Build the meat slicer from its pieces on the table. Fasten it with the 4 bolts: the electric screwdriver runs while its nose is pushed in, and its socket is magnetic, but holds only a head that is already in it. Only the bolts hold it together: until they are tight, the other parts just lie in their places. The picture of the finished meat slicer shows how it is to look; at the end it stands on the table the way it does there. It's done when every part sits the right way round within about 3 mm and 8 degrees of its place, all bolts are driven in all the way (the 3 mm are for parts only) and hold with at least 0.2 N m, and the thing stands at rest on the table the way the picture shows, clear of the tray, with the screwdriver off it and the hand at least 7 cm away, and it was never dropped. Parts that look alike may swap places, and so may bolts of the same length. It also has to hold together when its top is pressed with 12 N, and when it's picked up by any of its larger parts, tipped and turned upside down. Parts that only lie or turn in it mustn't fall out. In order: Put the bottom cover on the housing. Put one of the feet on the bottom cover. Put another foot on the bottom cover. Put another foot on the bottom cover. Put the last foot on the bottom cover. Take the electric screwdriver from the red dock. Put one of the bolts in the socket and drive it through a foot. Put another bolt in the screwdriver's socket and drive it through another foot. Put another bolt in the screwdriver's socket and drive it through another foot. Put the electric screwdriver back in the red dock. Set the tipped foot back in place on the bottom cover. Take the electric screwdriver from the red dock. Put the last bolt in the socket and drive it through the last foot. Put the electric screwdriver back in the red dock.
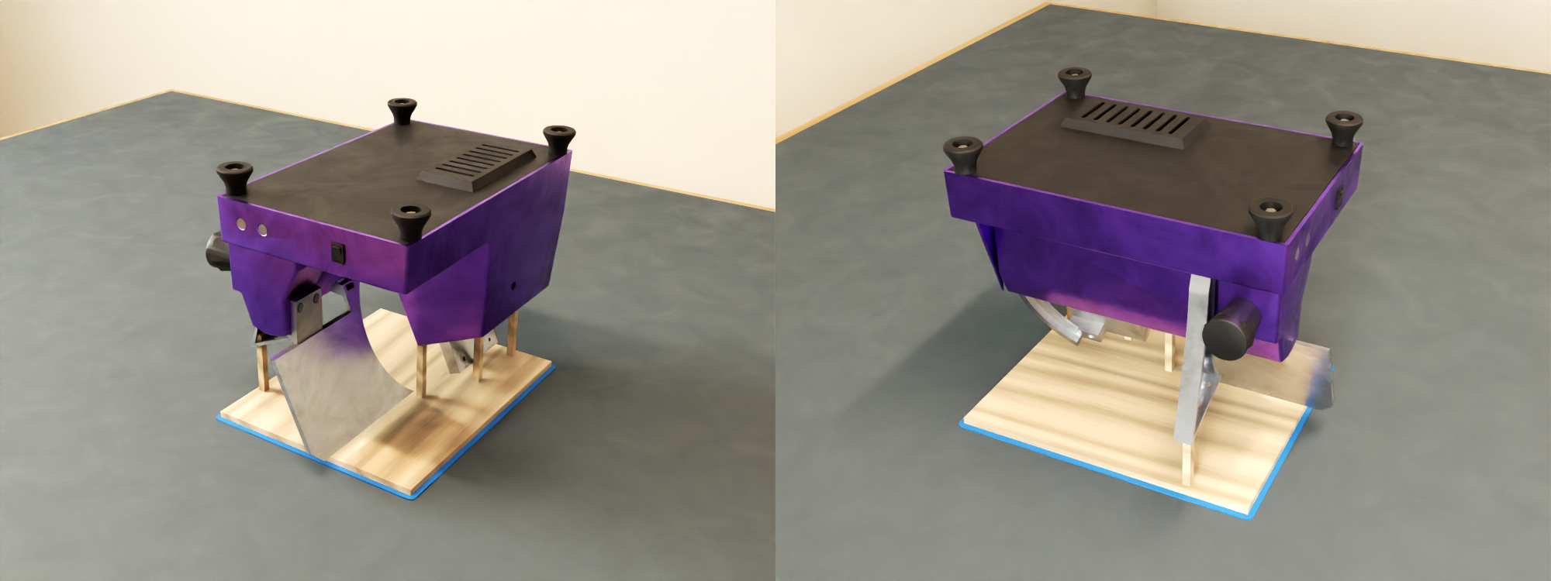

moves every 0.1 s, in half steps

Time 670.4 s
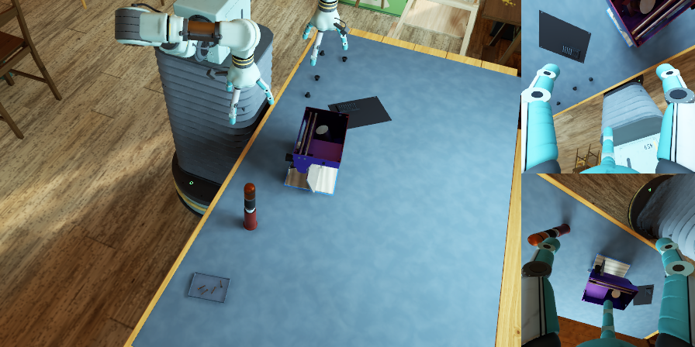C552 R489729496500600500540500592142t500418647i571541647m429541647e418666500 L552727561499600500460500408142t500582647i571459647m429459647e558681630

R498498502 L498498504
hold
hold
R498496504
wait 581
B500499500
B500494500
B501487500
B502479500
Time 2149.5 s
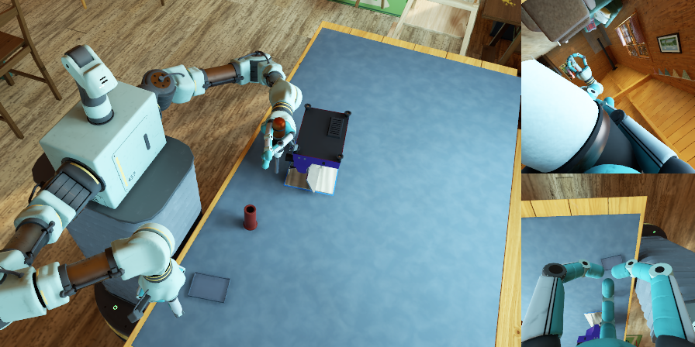C552 R450740346500600500443500582013t500485633i513507632m487508633e383681322 L509716430482499402598499482022t500479639i516486656m487493654e498740551

Lt502475477i499513498
Lt502476477m499511499
Lt502474476
Lt502472474i496514497m497511499
Lt502473475i497514497m498511499
Lt502471474i497514497
Lt502472474
Lt502471473i498513498
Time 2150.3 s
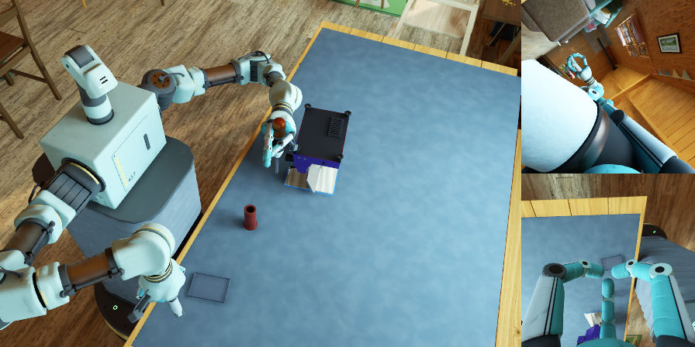C552 R450740346500600500443500582013t500485633i513507632m487508633e383681322 L509716430482499402598499482020t500483643i511489654m481489657e498740551

Lt502471473m503515497
Lt502472473i499512498
Lt502474475i501511499m503515497
L496498500500500500500t502475476m500513498
L492502501t502476476m501513497
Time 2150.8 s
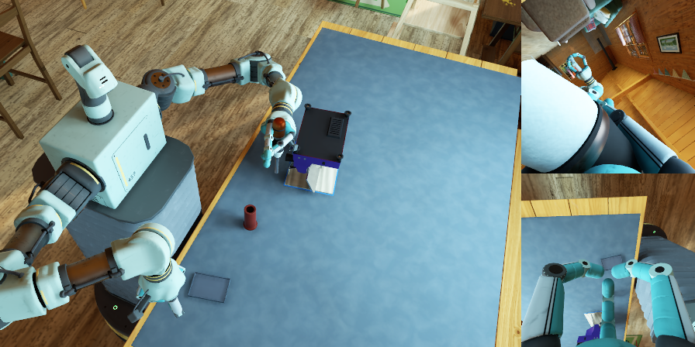C552 R450740346500600500443500582013t500485633i513507632m487508633e383681322 L509716430482499402598499482022t500479640i512488655m483491656e498740551

L486510497t502475477i501511499m501513497
L475526494502502500500t502475477m501514497
L465546491502504500500t502475476m500513498
L453566486502506500500t502471474m500513498
L442580483502506500500t502471474m500513498
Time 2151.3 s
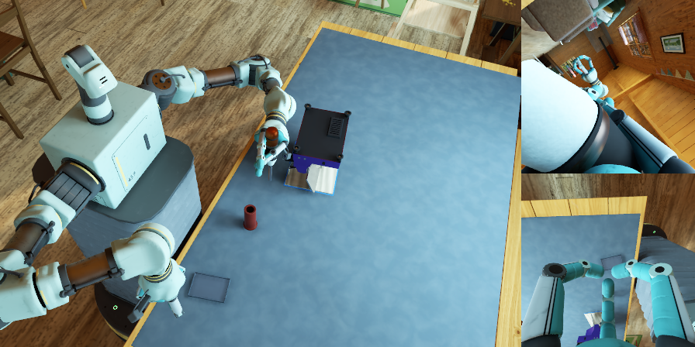C552 R450740346500600500443500582013t500485633i513507632m487508633e383681322 L503724428480498402598500480020t500480640i513488656m486492655e497744552

L434590482502506500500t503473475m499513498
L428594482502506500500t502473475
L434592484t502471473
L444586485t502470473
L463572489502498498500t503471473
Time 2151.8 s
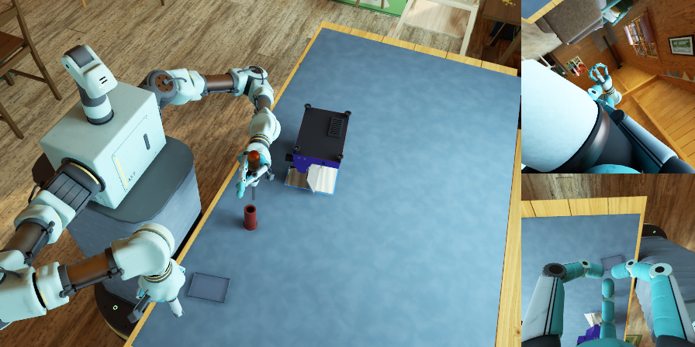C552 R450740346500600500443500582013t500485633i513507632m487508633e383681322 L490743424477498403597500477021t500479640i513488656m485492655e494754551

L479558494504496498500t503473475
L492542499504494498500t503474475m499513498
L496528500t503472474i499512498
L498514502502496500500t503471473
Lt503471473
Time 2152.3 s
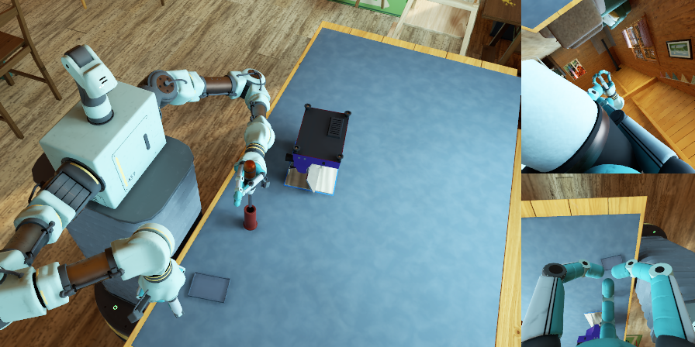C552 R450740346500600500443500582013t500485633i513507632m487508633e383681322 L489751424480499402598500480018t500483642i512488655m485492655e492759551

Lt503470472
Lt503472473i500511499
Lt503472473
Lt503473474i500511499
Lt503474475
Lt503475476
Lt503474475
Lt503473474
Lt503474475
Lt503474475
Lt503474475i497513498m499514498
Lt503475476
Lt503476477
Lt503476477i497513497
Lt503476477i496513497m500514497
Lt503476478i498513497
Lt503477478i499512498m501514497
